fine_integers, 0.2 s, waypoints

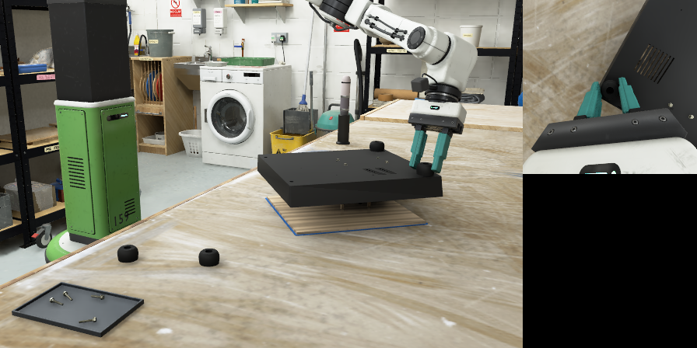R 916 -153 123, -8 -41 -91, -98 18 1, 33. Base. Camera 1106 -1212 375, -45 86 -26, 89 46 0
91584,-15273,12350,17859,-21291,3888,3340,0,0,0

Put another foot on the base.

91621,-15210,12085,17688,-21403,3904,2858,18,3,-1
